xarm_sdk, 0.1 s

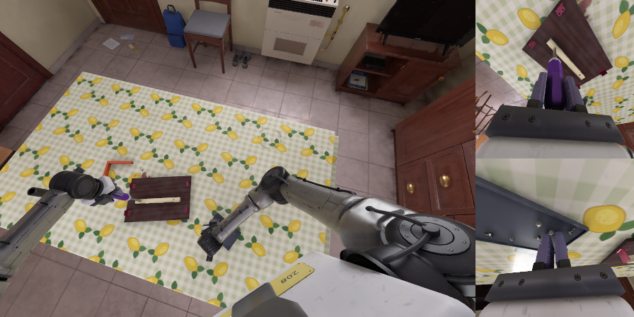R 253 68 20, 27 -12 -95, 43 90 1, 7. L 530 338 221, 0 0 -100, 17 -98 0, 29. Base. Camera 209 -27 878, 32 -17 -93, -48 -88 0
right.set_servo_cartesian([252.8, 68.4, 20.1, 179.5, 17.3, 154.2])
right.set_gripper_position(65)
left.set_servo_cartesian([530.2, 337.9, 220.7, 179.8, -0.1, 9.9])
left.set_gripper_position(260)
base.move(0.0, 0.0, 0.0)

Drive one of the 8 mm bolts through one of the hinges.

right.set_servo_cartesian([253.2, 67.1, 19.1, 179.5, 17.3, 154.2])
right.set_gripper_position(2)
left.set_servo_cartesian([529.2, 338.4, 217.7, 179.8, -0.4, 9.9])
left.set_gripper_position(0)
base.move(0.1, 0.1, 0.0)
